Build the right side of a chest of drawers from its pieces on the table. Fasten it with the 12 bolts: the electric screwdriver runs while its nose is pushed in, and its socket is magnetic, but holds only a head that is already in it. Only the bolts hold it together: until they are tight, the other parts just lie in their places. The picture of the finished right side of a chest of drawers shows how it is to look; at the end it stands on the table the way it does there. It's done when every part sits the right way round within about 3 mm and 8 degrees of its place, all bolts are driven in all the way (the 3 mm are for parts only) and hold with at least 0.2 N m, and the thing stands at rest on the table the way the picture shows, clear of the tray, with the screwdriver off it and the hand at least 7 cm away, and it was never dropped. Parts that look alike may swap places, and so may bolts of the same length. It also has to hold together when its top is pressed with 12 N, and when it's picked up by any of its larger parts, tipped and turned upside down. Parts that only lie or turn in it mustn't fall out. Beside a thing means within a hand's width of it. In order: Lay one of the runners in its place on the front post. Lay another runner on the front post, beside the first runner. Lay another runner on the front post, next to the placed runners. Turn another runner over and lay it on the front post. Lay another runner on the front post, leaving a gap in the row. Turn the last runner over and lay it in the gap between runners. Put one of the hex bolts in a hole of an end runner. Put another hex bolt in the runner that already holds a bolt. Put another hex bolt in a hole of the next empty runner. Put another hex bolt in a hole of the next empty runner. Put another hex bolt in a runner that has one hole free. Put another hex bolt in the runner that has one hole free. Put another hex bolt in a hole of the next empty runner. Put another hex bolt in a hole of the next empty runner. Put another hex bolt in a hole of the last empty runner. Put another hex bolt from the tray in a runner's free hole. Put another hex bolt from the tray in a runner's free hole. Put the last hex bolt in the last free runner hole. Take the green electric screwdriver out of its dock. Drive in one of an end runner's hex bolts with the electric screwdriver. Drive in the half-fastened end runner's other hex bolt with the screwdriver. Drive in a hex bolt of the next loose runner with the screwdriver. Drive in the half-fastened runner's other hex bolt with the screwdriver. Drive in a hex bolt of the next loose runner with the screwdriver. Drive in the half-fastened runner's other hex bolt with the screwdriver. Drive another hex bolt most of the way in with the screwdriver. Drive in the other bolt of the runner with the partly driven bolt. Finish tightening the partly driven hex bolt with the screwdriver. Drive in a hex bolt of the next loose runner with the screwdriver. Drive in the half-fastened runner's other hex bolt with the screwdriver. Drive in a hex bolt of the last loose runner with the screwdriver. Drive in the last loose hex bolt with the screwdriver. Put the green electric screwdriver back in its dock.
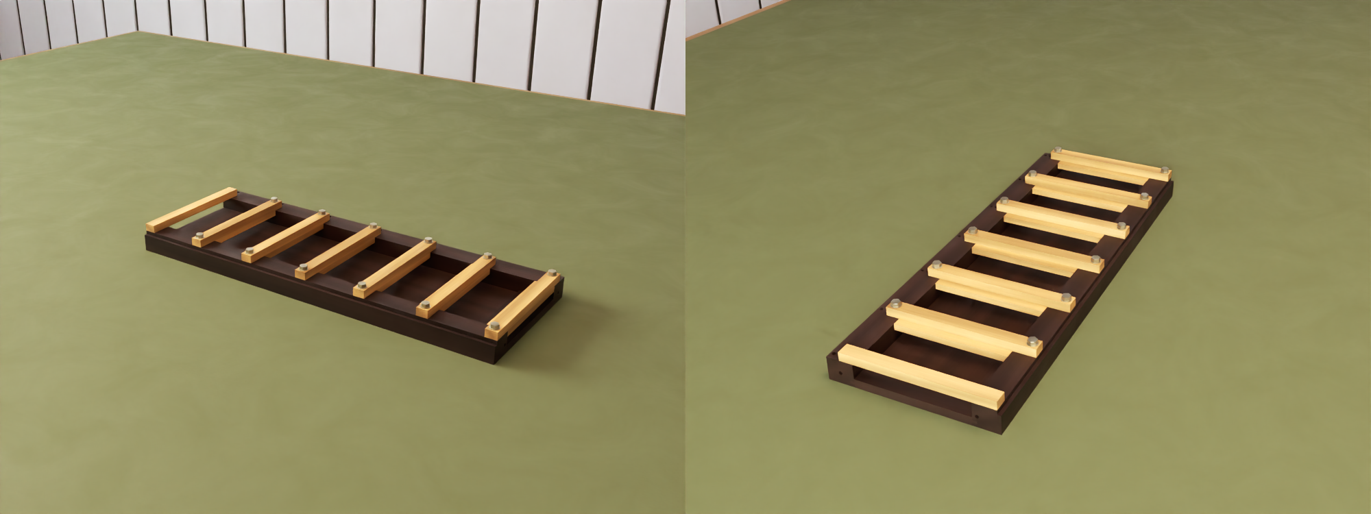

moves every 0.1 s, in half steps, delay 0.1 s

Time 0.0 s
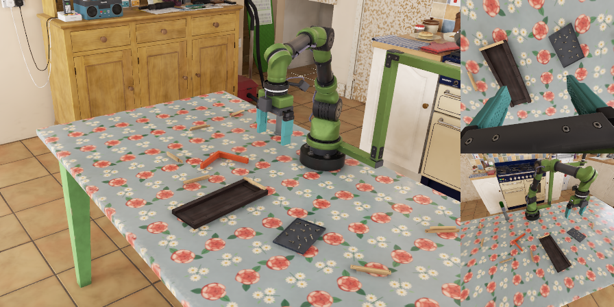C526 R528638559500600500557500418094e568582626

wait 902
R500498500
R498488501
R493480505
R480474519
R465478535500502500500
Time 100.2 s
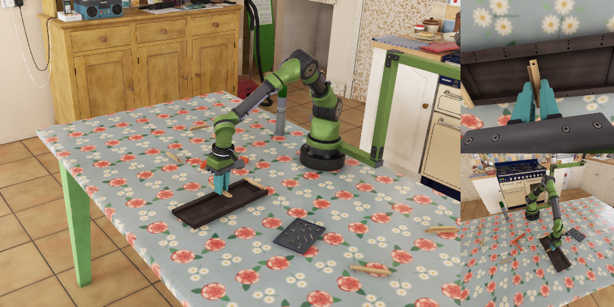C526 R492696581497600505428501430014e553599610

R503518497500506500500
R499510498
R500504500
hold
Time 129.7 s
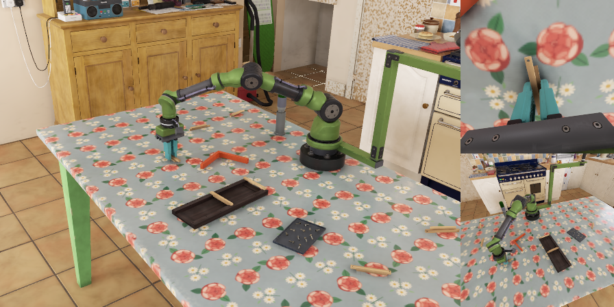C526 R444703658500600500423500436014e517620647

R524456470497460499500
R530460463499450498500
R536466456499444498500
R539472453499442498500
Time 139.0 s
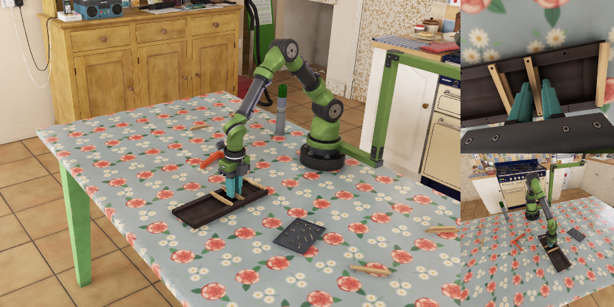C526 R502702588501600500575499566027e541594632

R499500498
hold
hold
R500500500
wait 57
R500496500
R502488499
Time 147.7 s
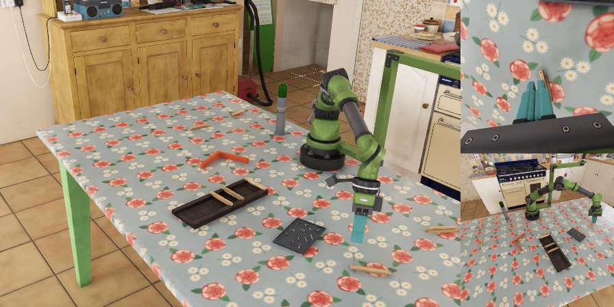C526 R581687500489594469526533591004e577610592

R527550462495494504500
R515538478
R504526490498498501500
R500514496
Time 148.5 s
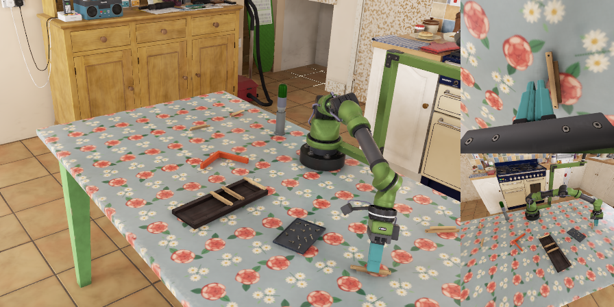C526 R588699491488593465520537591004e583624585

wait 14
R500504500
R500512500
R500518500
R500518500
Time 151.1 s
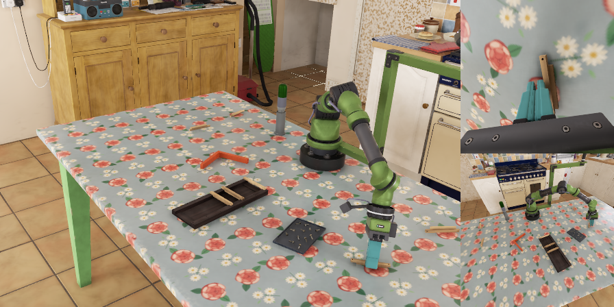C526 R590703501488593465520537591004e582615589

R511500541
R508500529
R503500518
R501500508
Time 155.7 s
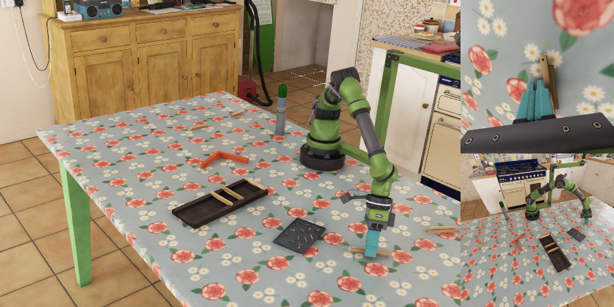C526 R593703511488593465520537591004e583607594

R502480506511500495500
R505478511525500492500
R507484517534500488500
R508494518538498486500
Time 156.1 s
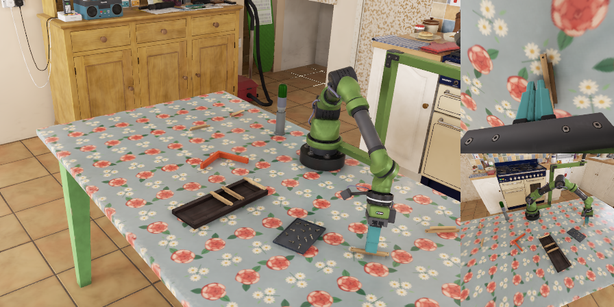C526 R593700512491596474521528594004e581607593

R505504517534498488523
R505512513524500490500
R503514507515500494500
R502512504
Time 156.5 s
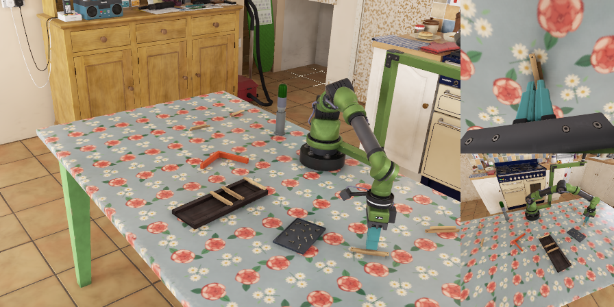C526 R594700516499600497522503598004e579616589

R501508502
hold
hold
hold
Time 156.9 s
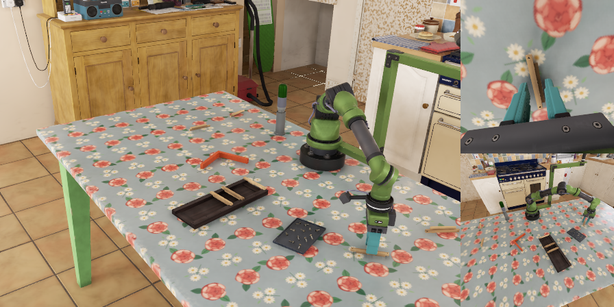C526 R595701516500600500522500598027e580618588

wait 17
R500506500
R500516500
R500518500
R500514500
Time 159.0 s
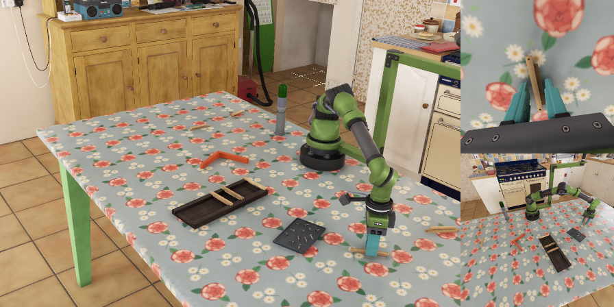C526 R595703516500600500522500598027e579618587

R500508500
hold
hold
R500500500500500500483
hold
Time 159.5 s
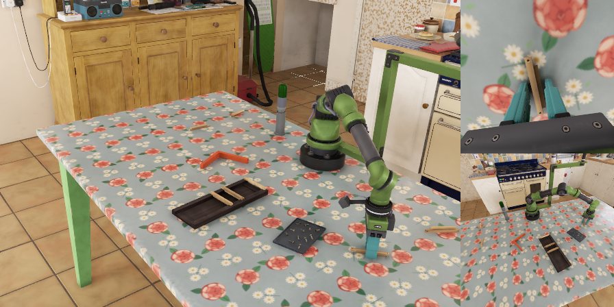C526 R595705516500600500522500598027e579619587

hold
hold
hold
hold
R500500500500500500495
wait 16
R498494501
R499486503
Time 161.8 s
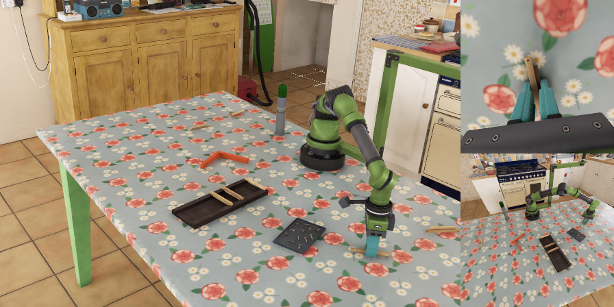C526 R595705516500600500522500598014e579619587

R492472508
R483454520502504499500
R467444536500508500500
R450442552500512500500
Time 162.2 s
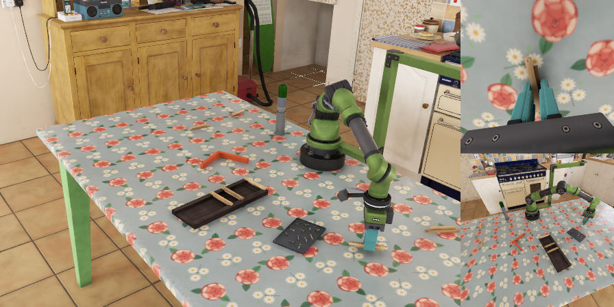C526 R593699518500600500523500597014e578614590

R439448565499514498500
R428456572499516498500
R423466574502516499500
R423474574502516499500
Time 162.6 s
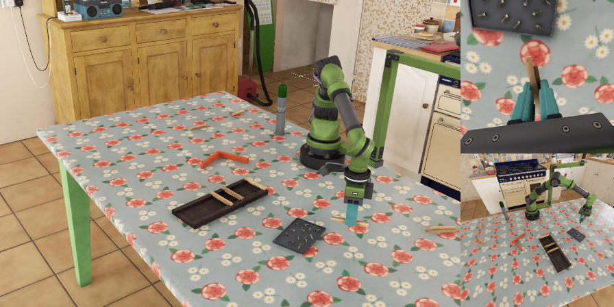C526 R580688531501600498533501595014e570599602

R424482576499518498500
R422486577499518498500
R422488577502518499500
R422490577502518499500
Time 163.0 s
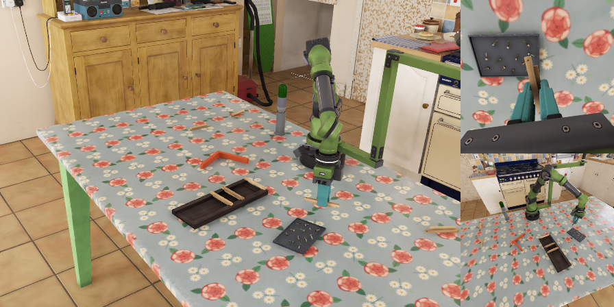C526 R565684545502600498543501590014e565589617

R420492578499518498500
R421498579499516498500
R421504579499516498500
R421510579500518500500
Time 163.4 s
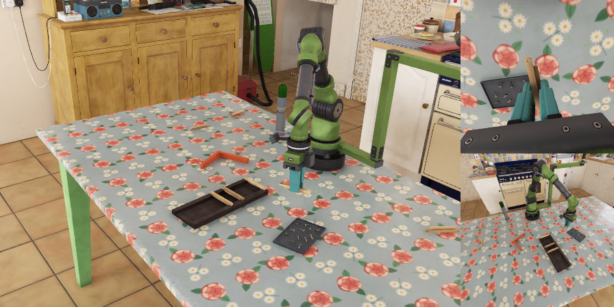C526 R546682564503600497556501583014e562583629

R420514578502518499500
R419516576501516497500
R421524575499516498500
R427536573499516498500
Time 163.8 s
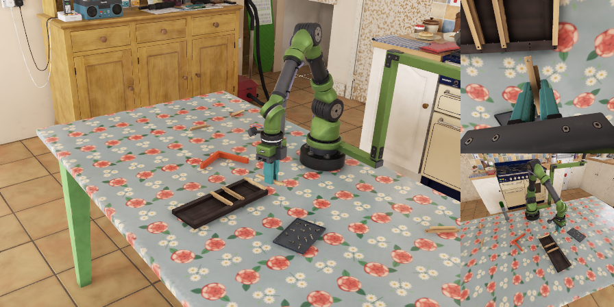C526 R528684580504600496566500575014e559582636

R435544562500514500500
R452548546500510500500
R469546529500508500500
R482534514
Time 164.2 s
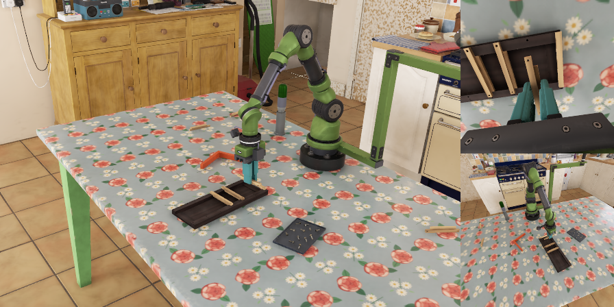C526 R515693593504600495573500568014e551584639

R492522506
R497514503
R499508503
hold
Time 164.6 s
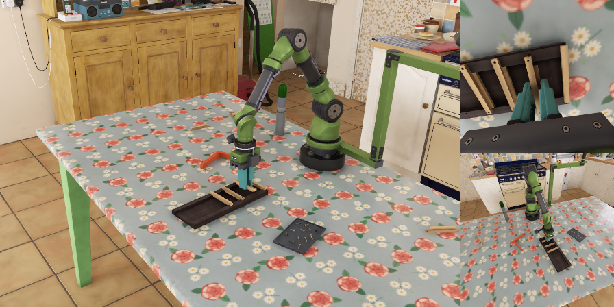C526 R512699595504600495575500567014e548587638

hold
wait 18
R500502500
R498508501
R498512501
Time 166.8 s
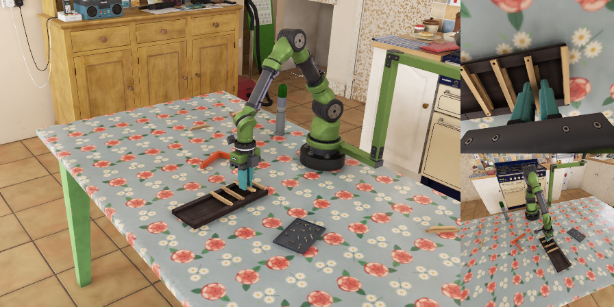C526 R512700596504600495575500567014e547587638

R498510501
R499504503
R497502503501500502500
R497504503502500504500
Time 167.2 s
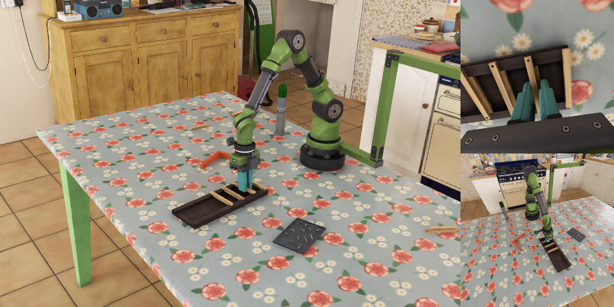C526 R512701596504600495575500567014e546588638

R499504503503500503500
R499504503503500503500
R499504503505500502500
R499506503503500503500
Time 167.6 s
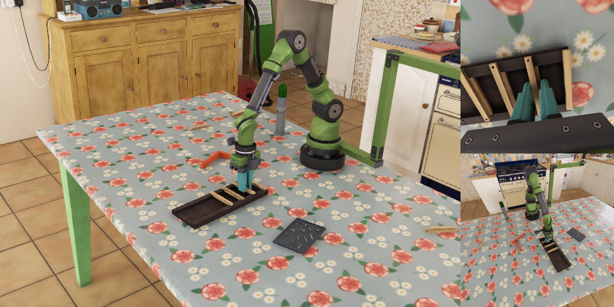C526 R511702596502600497574501567014e547588637

hold
hold
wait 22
R498504501502500499515
R498504501502500499513
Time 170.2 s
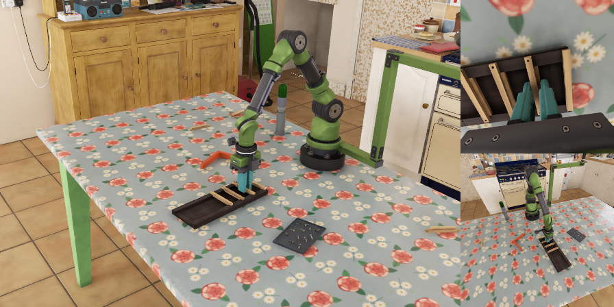C526 R511702596500600499574500567014e547588636

hold
hold
R500500500
hold
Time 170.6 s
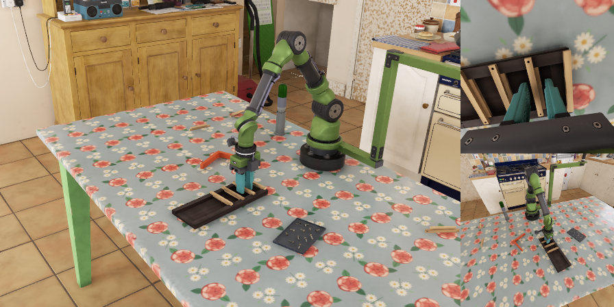C526 R511702597501600500574500567027e547588635

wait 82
R500492500500502500500
R501480502
R496468510500512500500
R491460524500524500500
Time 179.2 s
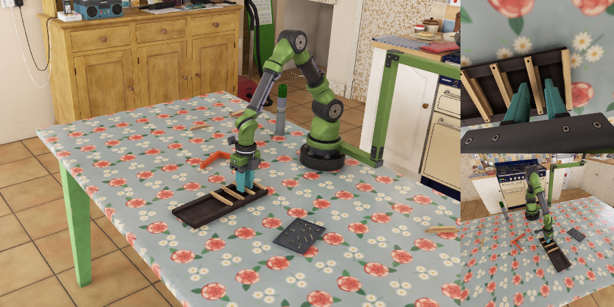C526 R511700597501600500575500566027e548587636

R484456535500538500500
R481458543500550500500
R480462550500556500500
R479468552500558500500
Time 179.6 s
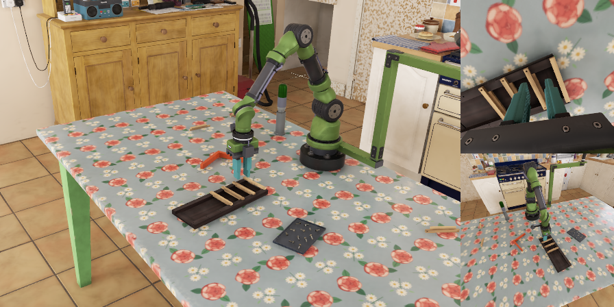C526 R508691603500600499590500544027e554583641

R477474553500558500500
R480480554502558499500
R479484559501558497500
R478484560500558500500
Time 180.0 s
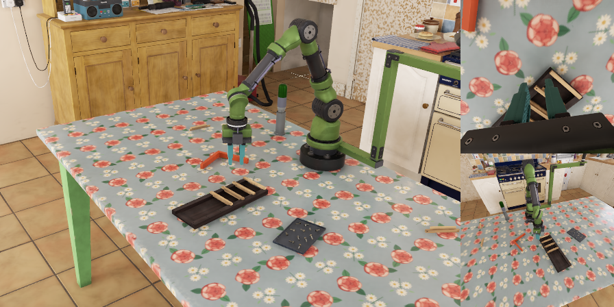C526 R503686615500600499600500502027e557580645

R479486557500558500500
R480488556500558500500
R480488556500558500500
R480488556500558500500
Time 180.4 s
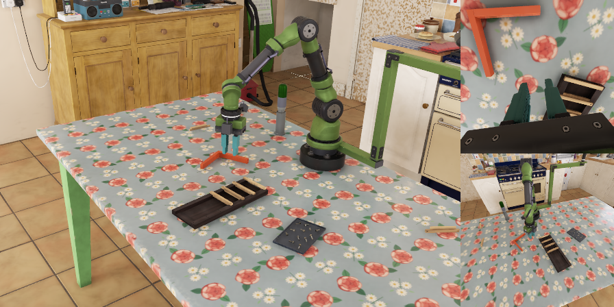C526 R499683627500600499591500459027e558579648

R480490556502558499500
R480492554502558499500
R480494554500558500500
R479492557500558500500
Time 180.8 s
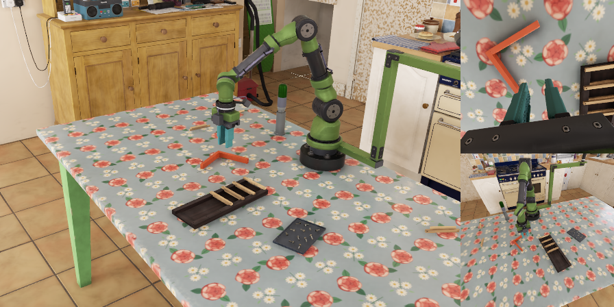C526 R494680639500600500565500424027e558579649

R479492557500558500500
R480496556500558500500
R480498556500558500500
R481498558500558500500
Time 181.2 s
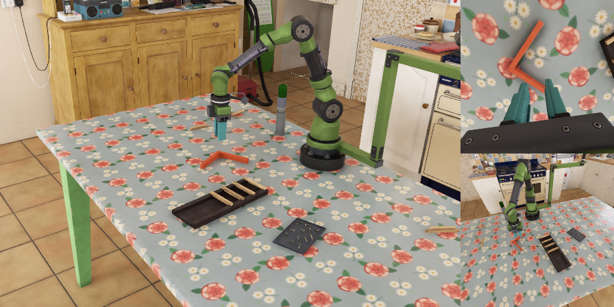C526 R490679651500600499526499404027e556580651

R482496560502558499500
R482498560502558499500
R481500558500558500500
R483500557500558500500
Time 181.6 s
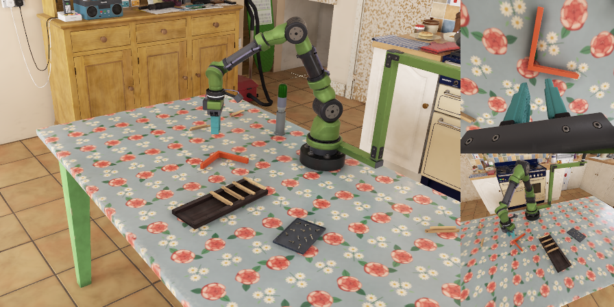C526 R485678664500600500483500402027e552582652

R481500558501558502500
R481502558501558502500
R482504560500558500500
R483504562500558500500
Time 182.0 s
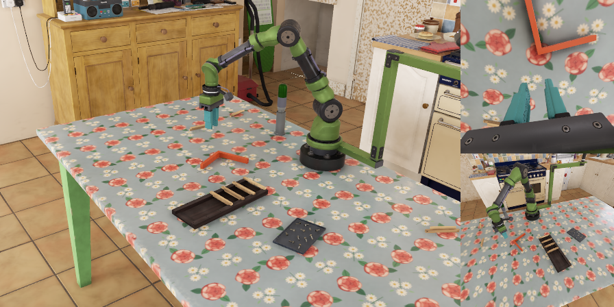C526 R481678676500600500442500418027e546585654

R485504561500558500500
R485504561500558500500
R484506559500558500500
R484508559502556499500
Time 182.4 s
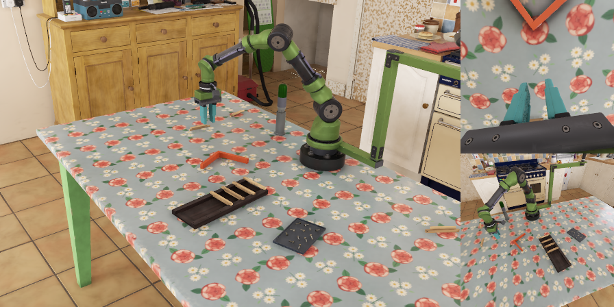C526 R478679690500600499413500451027e540589656

R483510557503556501500
R484510559501558502500
R487512560501558502500
R487514560500558500500
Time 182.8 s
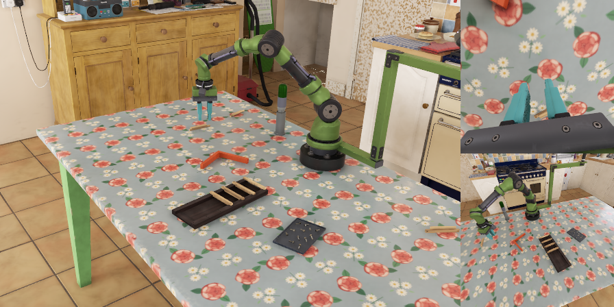C526 R474681702500600500400500492027e532596660

R486514558500558500500
R486514558500558500500
R486518558501558502500
R487522560503558501500
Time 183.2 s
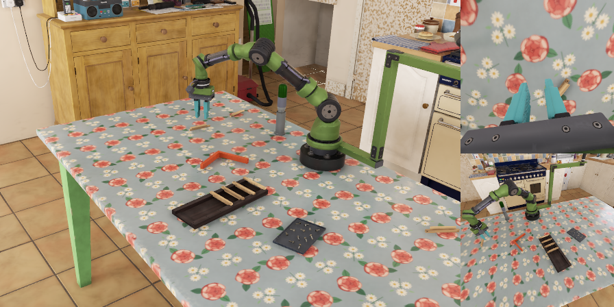C526 R471684715501600500407501536027e525604665

R486528558503556501500
R486534558501556502500
R490538552500548500500
R493542540500538500500
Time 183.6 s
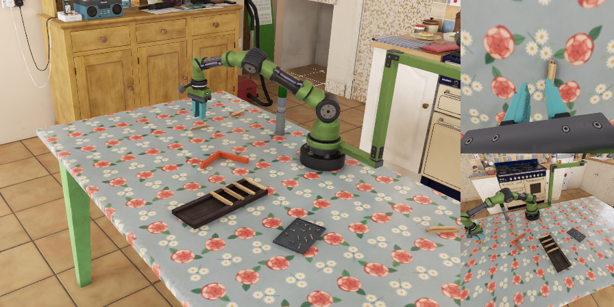C526 R468689726500600500426500568027e520615673

R495538524501524502500
R499528513501512502500
R499518507
R499512503500502500500
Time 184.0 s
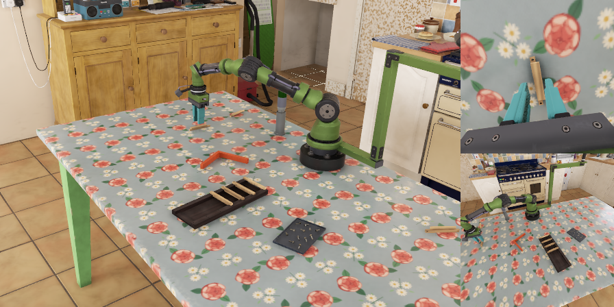C526 R466698734500600500446500584027e517623678

R500508500
hold
hold
hold
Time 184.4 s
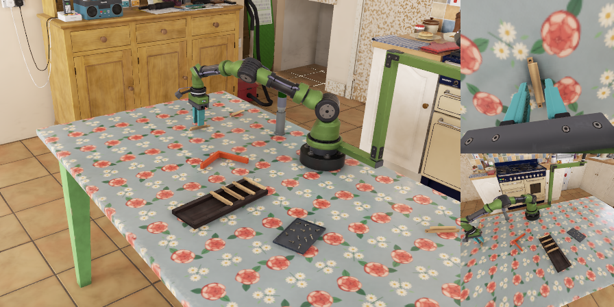C526 R466700734500600500447500585027e517624678

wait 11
R500504500
R500514500
R501522497
R501520497
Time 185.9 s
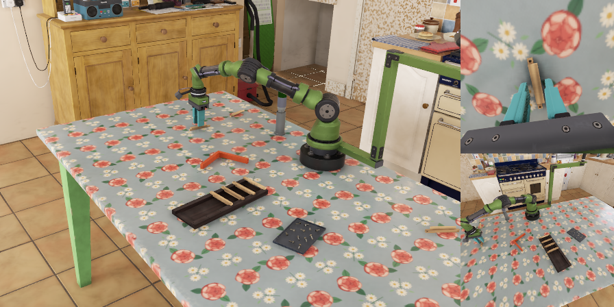C526 R466701734500600500447500585027e517624678

R499512498
hold
hold
R500500500500500500496
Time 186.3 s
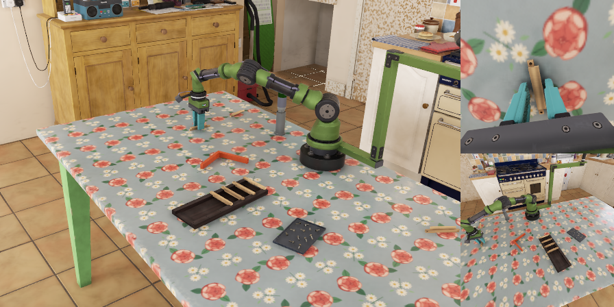C526 R466704734500600500447500585027e517625678

hold
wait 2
R500500500500500500496
R500500500500500500496
R500500500500500500496
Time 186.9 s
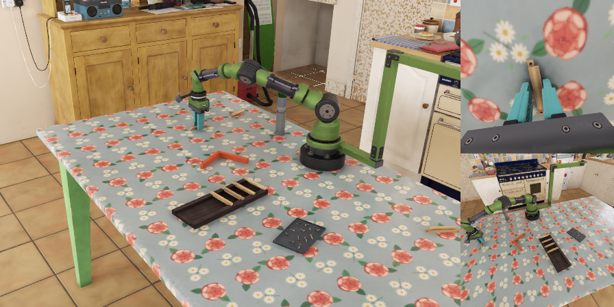C526 R467704734500600500447500585021e517625678

R501500502500500500496
R500500500500500500496
R500500500500500500496
hold
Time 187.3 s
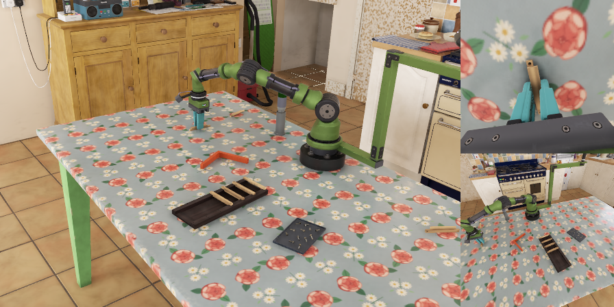C526 R467704734500600500447500585015e517625678

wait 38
R500498500
R500490500
R504478498500496500500
R516464496500488500500e506472482
R532460493500478500500
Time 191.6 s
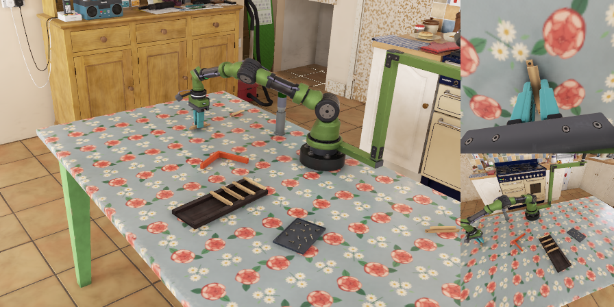C526 R467702734500600500446500584014e517624678

R550470490500464500500
R561488485499456498500
R555512485499462498500
R537528491499472498500
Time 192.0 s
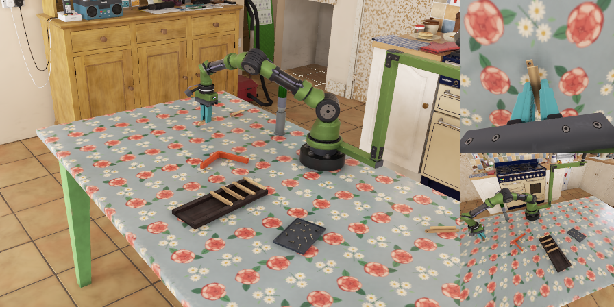C526 R477696732500600500427500569014e521613673

R520530496499484498500
R510524498
R504516498
R500510500
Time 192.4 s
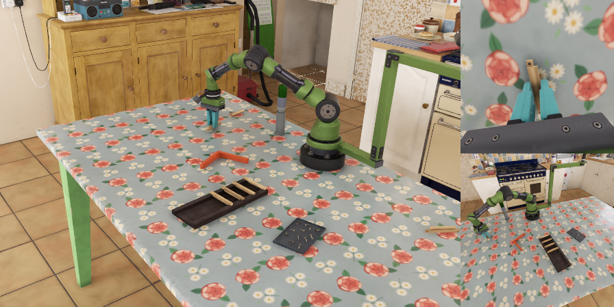C526 R482701730501600500419501558014e522611672

R500506500500500500500
hold
hold
hold
